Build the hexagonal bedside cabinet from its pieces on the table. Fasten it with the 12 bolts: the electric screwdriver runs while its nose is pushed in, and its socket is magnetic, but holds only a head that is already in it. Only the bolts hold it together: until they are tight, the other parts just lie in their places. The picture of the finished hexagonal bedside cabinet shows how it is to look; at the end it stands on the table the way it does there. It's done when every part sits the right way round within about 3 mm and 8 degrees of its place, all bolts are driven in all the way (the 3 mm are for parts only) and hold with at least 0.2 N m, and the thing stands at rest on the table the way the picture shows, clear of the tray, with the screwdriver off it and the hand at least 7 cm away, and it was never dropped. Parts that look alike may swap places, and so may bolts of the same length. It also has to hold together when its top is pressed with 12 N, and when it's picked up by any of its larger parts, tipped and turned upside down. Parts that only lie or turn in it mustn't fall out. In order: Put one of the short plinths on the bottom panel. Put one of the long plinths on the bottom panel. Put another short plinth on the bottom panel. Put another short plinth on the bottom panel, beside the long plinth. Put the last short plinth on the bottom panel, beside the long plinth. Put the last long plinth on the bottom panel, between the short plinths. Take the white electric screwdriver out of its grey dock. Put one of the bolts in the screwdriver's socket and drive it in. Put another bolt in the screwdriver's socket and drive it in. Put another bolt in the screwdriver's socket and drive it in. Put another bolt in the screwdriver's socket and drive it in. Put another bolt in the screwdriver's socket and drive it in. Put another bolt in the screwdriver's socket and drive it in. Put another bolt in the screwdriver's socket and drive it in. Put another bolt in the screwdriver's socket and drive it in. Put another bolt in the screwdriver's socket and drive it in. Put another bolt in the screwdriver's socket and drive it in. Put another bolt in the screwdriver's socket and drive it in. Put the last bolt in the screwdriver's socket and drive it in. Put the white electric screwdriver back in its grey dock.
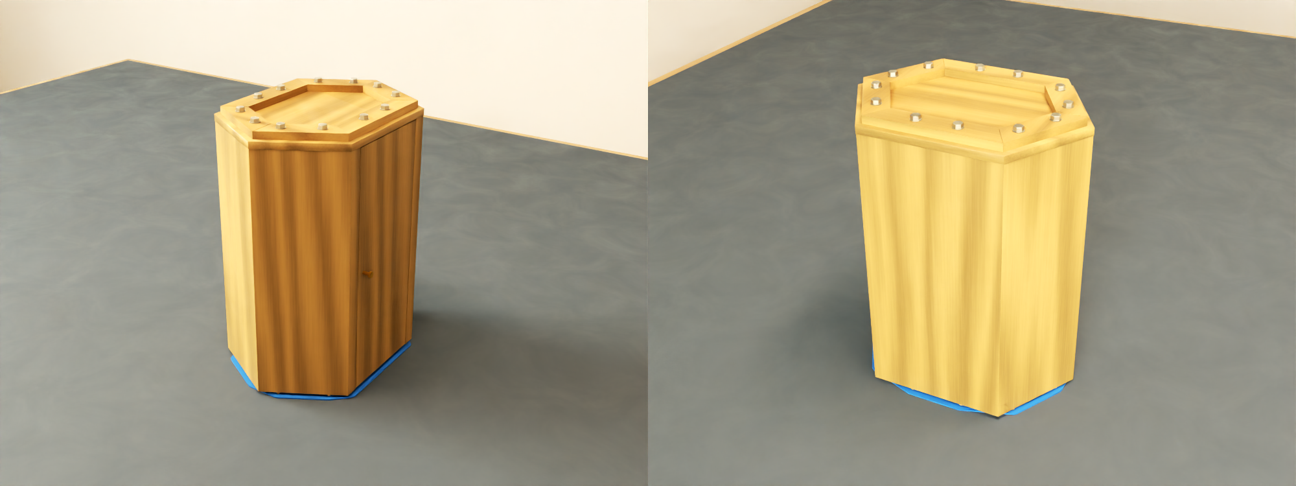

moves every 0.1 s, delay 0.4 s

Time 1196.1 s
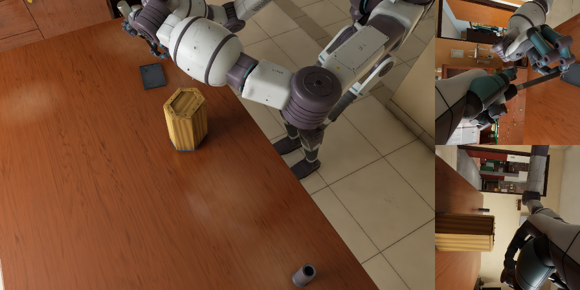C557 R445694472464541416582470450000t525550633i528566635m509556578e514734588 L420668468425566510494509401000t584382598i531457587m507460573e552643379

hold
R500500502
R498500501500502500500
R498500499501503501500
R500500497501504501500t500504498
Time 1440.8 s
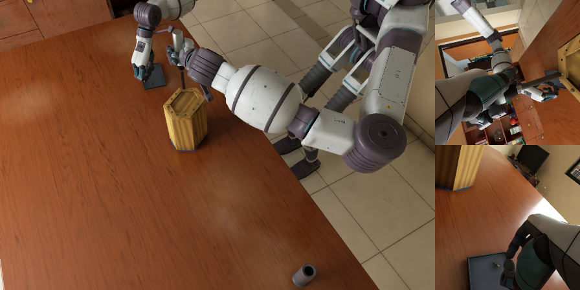C557 R422746501499600499462499408000t524546633i527570636m509554593e498702616 L452674449412539527469495405000t585383597i531458586m507459571e588658357

hold
hold
hold
Le502511501
hold
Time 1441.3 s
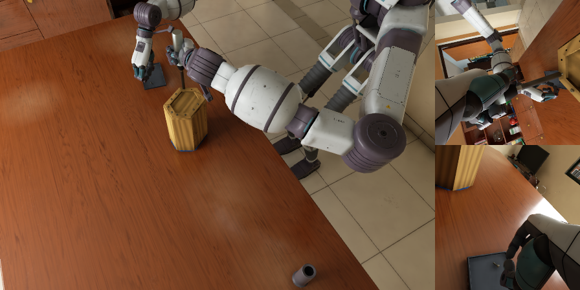C557 R422746501499600499462499408000t524546633i527570636m509554593e498702616 L452674449412539526469495405000t585383597i531458586m507459571e588658357

R501502499500502500500
R502504499500505500500 L500504499
R505508498500511500500
R507511498500515500500
R507514498500515500500 L501505499
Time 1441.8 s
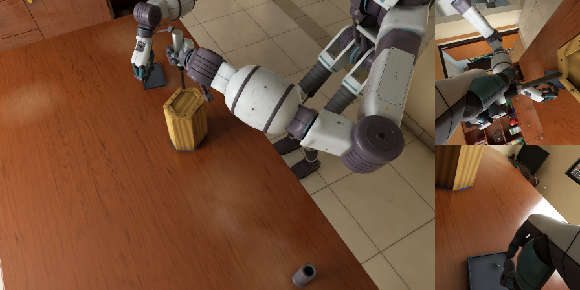C557 R422746501499600499462499408000t524546633i527570636m509554593e498702616 L452674449412539527469495405000t585383598i531458586m507459571e588660357

R506514497500513501500
R504513498500509501500e505506502
R502510499500505501500
R500507500500502500500
R500505500
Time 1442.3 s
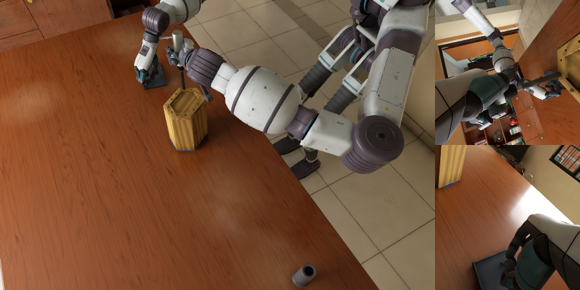C557 R425751500499600499443499418000t524546633i527570636m509554593e501705617 L452675449412539527469495405000t585383598i531458586m507459571e588660357

hold
R500501500 L500505499
hold
hold
hold
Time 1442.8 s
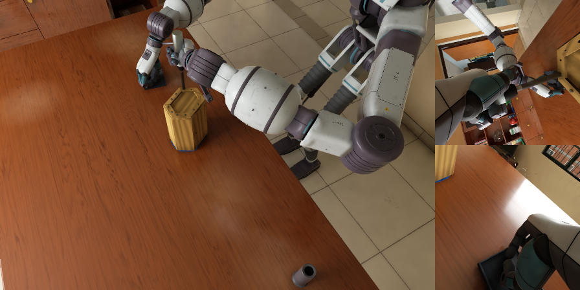C557 R426755500499600499438498422000t524546633i527570635m509554593e503707618 L452675449412539527469495405000t585383598i531458586m507459571e588661357

hold
Ri500501500
R500502500i499501500 L500505500
hold
R500502500
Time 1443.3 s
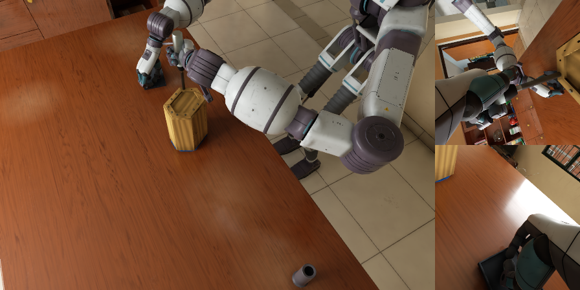C557 R426755500499600499438498422000t524546633i527570635m509554593e503707618 L452675449412539527469495405000t585383598i531458586m507459571e588661357

R500503500t500502500i500498500
Rt500504500i501496501
Rt500504500
Rt500503500i500496501
Rt500501499i500499499m500500499 L500505499
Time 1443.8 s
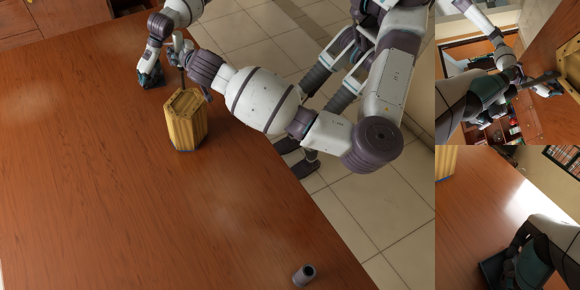C557 R426755500499600499438498422000t524546633i527571635m509554593e503707618 L452675449412539527469495405000t585383598i531458586m507459571e588661357

Rt500504498i500497498m500500497
Ri501496498m500499496
R499502500m500500496
Ri501497499m500500496
Rt500502499i500498499m500500496 Li500499494
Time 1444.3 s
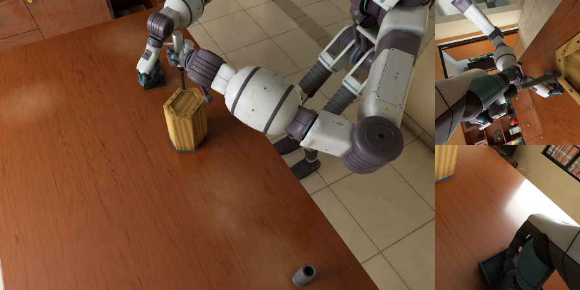C557 R426755500499600499438498422000t524549633i528567635m509554592e503707618 L452675449412539527469495405000t585383598i531458586m507459571e588661357

Rm500500496
R500503500 L500505499
Rm500501498
hold
Rt501502499i500498500
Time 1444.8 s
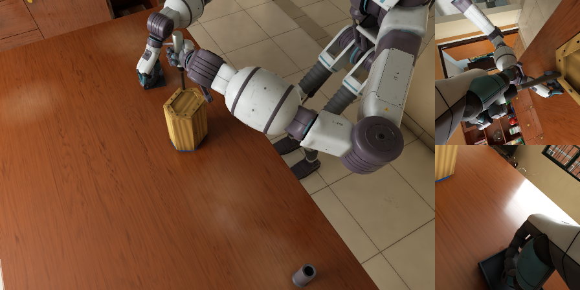C557 R426755500499600499438498422000t524550633i528566634m509554585e503707618 L452675449412539526469495405000t585383598i531458585m507459571e588661357

hold
hold
Re509517492
Rt501503499
hold
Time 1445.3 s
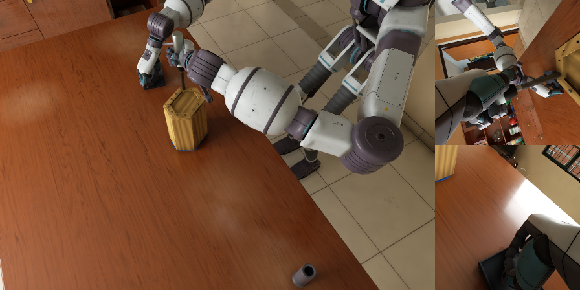C557 R426755500499600499438498422000t524550633i528566634m509555583e503707618 L452675449412539527469495405000t585383598i531458585m507459571e588661357

hold
hold
hold
hold
hold
hold
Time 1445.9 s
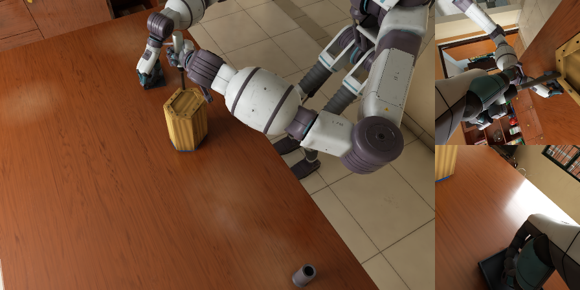C557 R426755500499600499438498422000t524550633i528566635m509555583e505711616 L452675449412539527469495405000t585383598i531458585m507459571e588661357

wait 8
Ri500499500
hold
R500501499 L497505497501500498500
R500499499 L493506495503500494500
R499496500 L488508493506500489500
R498492501t500504498i500498499 L484510491508500485500
R496487501i501497499m500500499 L482511490509500483500
R496485502t501505497m500500498 L482511490509500483500
R495485503m500501497 L484511491508500484500
R496487504 L486510492507500486500
R497490503 L491506494505500491500
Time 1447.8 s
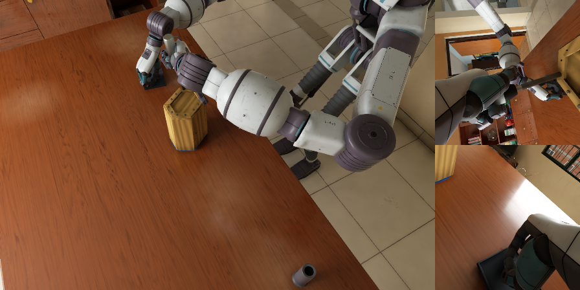C557 R426753500499600499438498422000t524550633i528566635m509555583e504711616 L448677447418549530469506405000t585383598i531458585m507459571e583661360

R498493502m500500499 L495500497502500495500
L498495498
L498492499
L498493499
L499494500
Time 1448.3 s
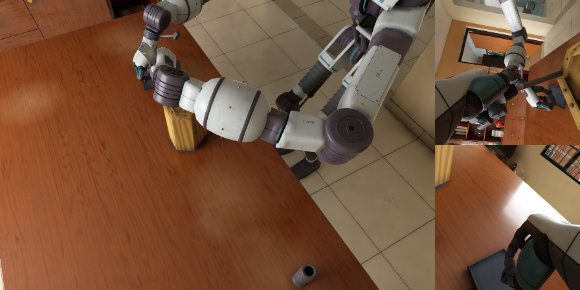C557 R424747501499600499438498422000t524550633i528566635m509556580e503708617 L441683443432563538474527407000t585383598i531458585m507459571e573663365

L500497500
hold
hold
L500499500500500500500
hold
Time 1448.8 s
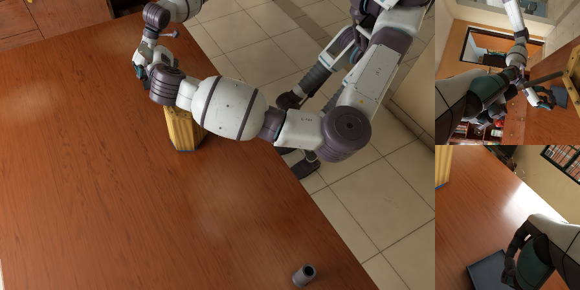C557 R423746501499600499438498422000t524550633i528566635m509556579e502708617 L440680442433564538474528407000t585383598i531458585m507459571e572661366

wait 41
Rt502505497
hold
hold
hold
hold
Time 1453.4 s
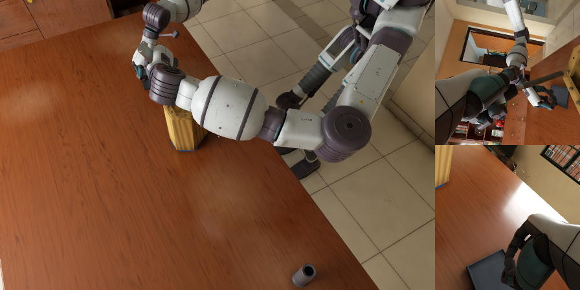C557 R423746501499600499438498422000t524550633i528566635m509556579e502708617 L440680442433564538474528407000t585383598i531458585m507459571e572661366

hold
Rt501505497
hold
hold
hold
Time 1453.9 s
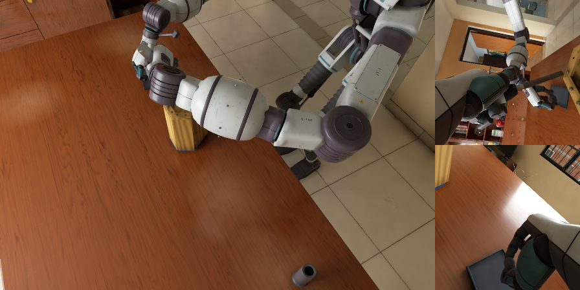C557 R423746501499600499438498422000t525550633i528566635m509556579e502708617 L440680442433564538474528407000t585383598i531458585m507459571e572661366

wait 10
R500498501499500501500i500497499 L500497501
R501496501498501503500 L498493502499499500500
R502494501496502507500 L494487505498497500500
R503492500494502510500 L490480510497496501500
R503489501492503513500 L483475519496494501500
R503485502491503515500 L477473528495492501500
R504485502490502516500 L473475535494491502500e476464514
R505484501490502517500 L472478539494491503500
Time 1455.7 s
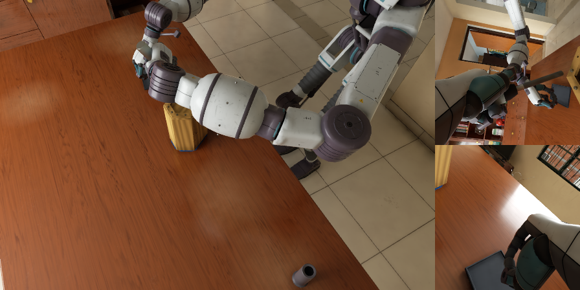C557 R423744501494600496437493423000t525550633i528566635m509556579e504708619 L438678443432564536475527407000t585383598i531458585m507459571e571659366

R507485500490501517500 L475487537495491502500
R508485499490500517500 L480496533496492502500
R508486499490499518500 L487503524497494502500
R508486498490498518500 L494506516498496501500
R508487498491497517500 L498506508
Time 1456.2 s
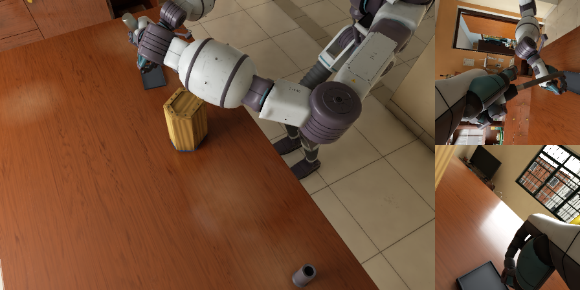C557 R424737501469593482439465429000t525550633i528566635m509556579e515712627 L426666456426564522487518402000t585383598i531458585m507459571e560645372

R508485498491496517500 L501505503499499500500
R508486499491495518500 L501505501
R507487499492494518500 L501502500
R506487499492493517500
R506487498493492517500
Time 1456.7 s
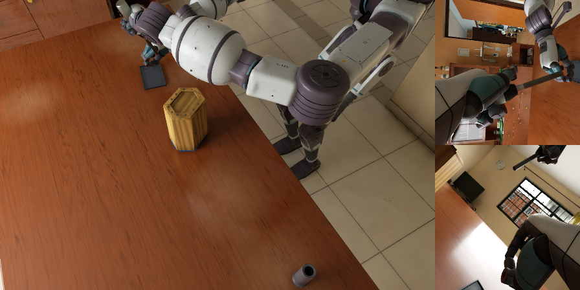C557 R427728500444576466455438436000t525550633i528566635m509556579e530722630 L419666468423563512496513401000t585383598i531458585m507459571e554637377

R507487497494491517500
R508488497494490516500
R507488497495489516500
R507488496496489516500
R507487495497488515500
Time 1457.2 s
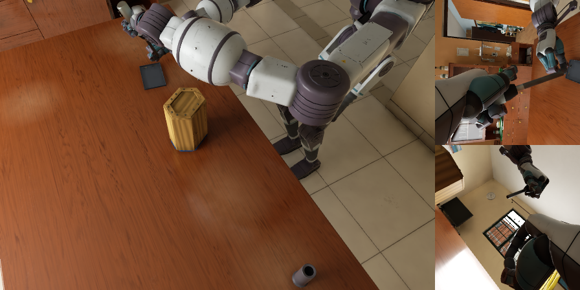C557 R430719499430550449484420443000t525550633i528566635m509556579e541728631 L420668468423563511496513401000t585383598i531458585m507459571e554637377

R507487495498487514500
R506486496499486514500
R506486496500486514500
R506486495502485513500
R506486494503485512500
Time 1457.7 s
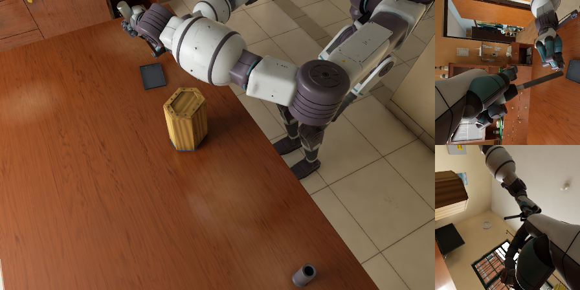C557 R434712496430526433517416449000t525550633i528566635m509556579e538725633 L420668468423563511496513401000t585383598i531458585m507459571e554637377

R505486494504485512500
R506487493505484512500
R506487492506484511500
R506487491507485510500
R506487490508485510500
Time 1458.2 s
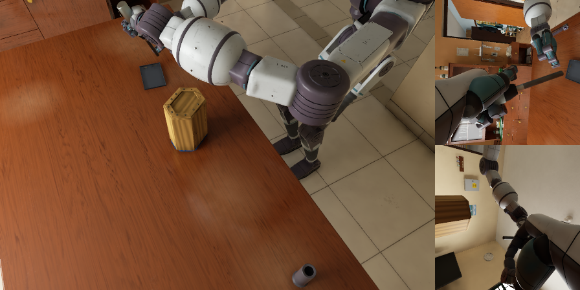C557 R438704493444511418548424457000t525550633i528566635m509556579e526713635 L420668468423563511496513401000t585383598i531458585m507459571e554637377

R506488489509485509500
R505489488510485509500
R504491487511485508500
R503492485511486507500
R503495484511487507500
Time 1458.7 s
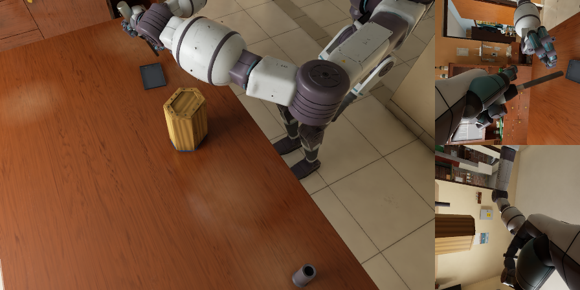C557 R443698488466511407573440466000t525550633i528566635m509556579e511701633 L420668468423563511496513401000t585383598i531458585m507459571e554637377

R502497485510489506500
R500499487509492504500
R499500490506495502500
R499501493503497501500
R500502496
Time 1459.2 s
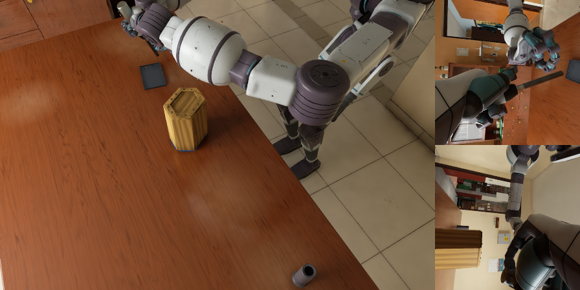C557 R446694481487524404587457478000t525550633i528566635m509556579e497692624 L420668468423563511496513401000t585383598i531458585m507459571e554637377

R500501498
hold
hold
hold
hold
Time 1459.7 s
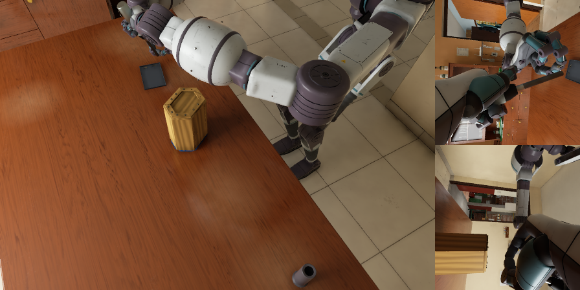C557 R446695476495532405591462482000t525550633i528566635m509556579e491690618 L420668468423563511496513401000t585383598i531458585m507459571e554637377

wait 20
R500500499
R500501497
R498502494500499500500t500506496
R497502491500498500500
R497501491
R499500493499499500500
R499499496
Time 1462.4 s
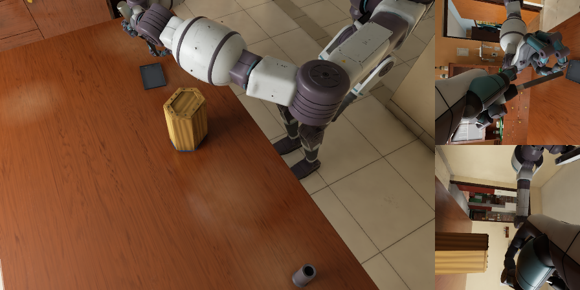C557 R446695475495532405591462482000t525550633i528566635m509556579e491690617 L420668468423563511496513401000t585383598i531458585m507459571e554637377

R500497498
R501496499
hold
hold
R500499500
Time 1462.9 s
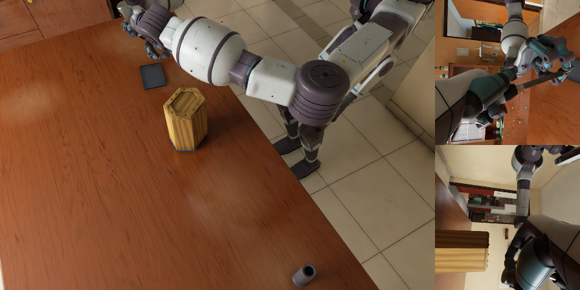C557 R445695472497531405591462484000t524550633i528566635m509556579e489691613 L420668468423563511496513401000t585383598i531458585m507459571e554637377

hold
R499498500
Ri500498500
hold
R500500499
R501499499
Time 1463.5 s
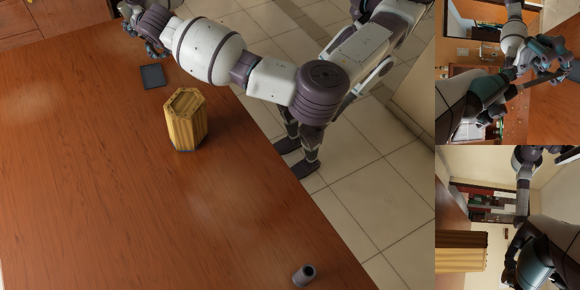C557 R445694472497531405591462484000t524550633i528566635m509556579e489691613 L420668468423563511496513401000t585383598i531458585m507459571e554637377

R501499500
R501498501
R500499502500499500500
R499499501
R498500500500498500500
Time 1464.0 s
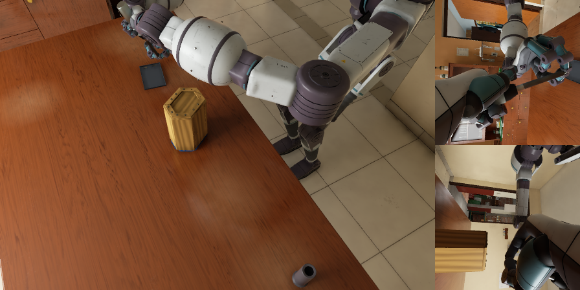C557 R445694471497531405591462484000t524550633i528565635m509556579e489691612 L420668468423563511496513401000t585383598i531458585m507459571e554637377

R498500498499496499500
R499500497498495499500
R501500498498495499500
R502499500
R501499501500498500500
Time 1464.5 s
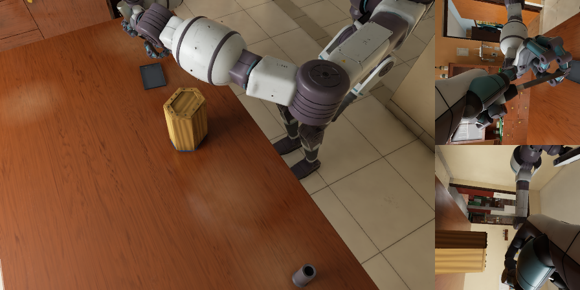C557 R445694472499531405591462487000t524550633i528566635m509556579e489691612 L420668468423563511496513401000t585383598i531458585m507459571e554637377

R500499502501501500500
R500500501501504501500
R500500500502507501500
R500499500503508501500
R501499500503508501500
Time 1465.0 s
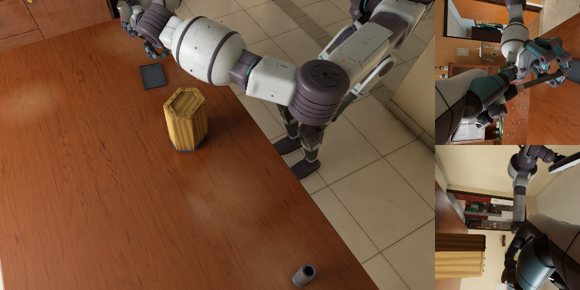C557 R445694471504529404592460492000t524550633i528566635m509556579e487692608 L420668468423563511496513401000t585383598i531458585m507459571e554637377

R503498500502508502500
R503499500502506501500
R501499501501504501500t501506496
R500499501501502500500
hold
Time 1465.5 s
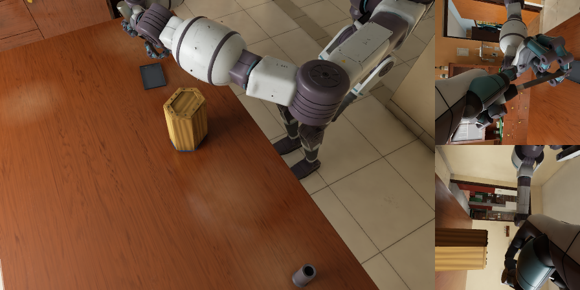C557 R445694471493533406591463480000t524550633i528566635m509556579e489690613 L420668468423563511496513401000t585383598i531458585m507459571e554637377

R500500500
R500501500
R501501500
R501502500
hold
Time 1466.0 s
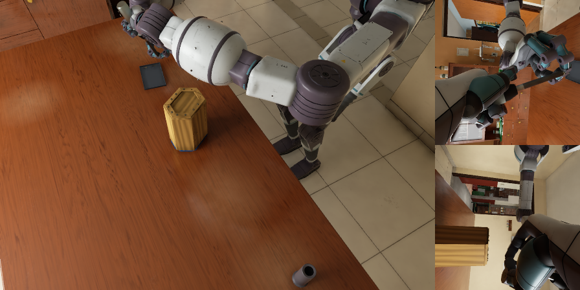C557 R445694472487535407590464474000t524550633i528566635m509556579e491689617 L420668468423563511496513401000t585383598i531458585m507459571e554637377

hold
hold
hold
hold
hold
